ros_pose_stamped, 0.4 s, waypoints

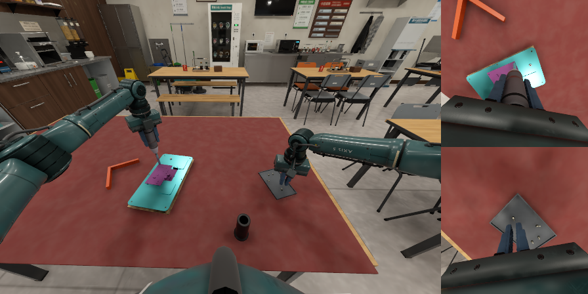R 505 -248 44, 1 0 -100, 23 97 0, 8. L 607 299 166, 0 0 -100, 69 -72 0, 36. Base. Camera 115 2 522, 79 2 -61, 2 -100 0
right_pose: {position: {x: 0.5051, y: -0.2481, z: 0.0444}, orientation: {x: 0.115, y: 0.993, z: -0.001, w: 0.004}}
right_gripper: {position: 0.0084}
left_pose: {position: {x: 0.6073, y: 0.2986, z: 0.1660}, orientation: {x: 0.927, y: 0.375, z: -0.002, w: 0.002}}
left_gripper: {position: 0.0362}
base: {forward: 0.0000, left: 0.0000, turn_left: 0.000}

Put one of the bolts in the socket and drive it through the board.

right_pose: {position: {x: 0.5056, y: -0.2480, z: 0.0444}, orientation: {x: 0.115, y: 0.993, z: -0.001, w: 0.004}}
right_gripper: {position: 0.0092}
left_pose: {position: {x: 0.6073, y: 0.2986, z: 0.1648}, orientation: {x: 0.927, y: 0.375, z: -0.001, w: 0.003}}
left_gripper: {position: 0.0002}
base: {forward: 0.0000, left: 0.0001, turn_left: 0.000}
